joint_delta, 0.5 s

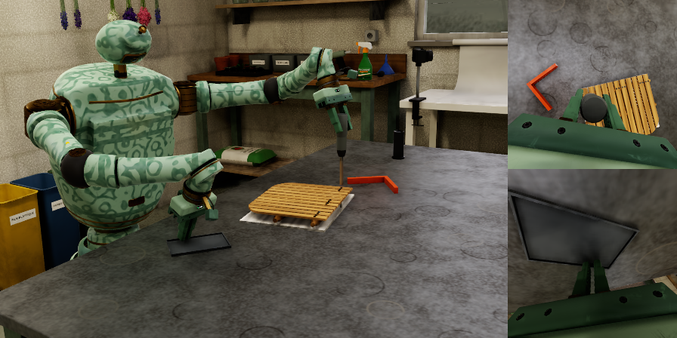R joints 92 17 -79 66 145 -138 -78, 549 -113 784, -42 -1 -91, 2 -100 0, 8. L joints 104 58 -64 82 113 -109 52, 653 413 981, 42 -3 -91, -7 -100 0, 34. Torso joints 175. Base. Camera 1631 -921 1314, -69 68 -26, 71 71 -4

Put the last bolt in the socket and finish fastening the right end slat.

R531525479579550508556501 L501500500500501499501490
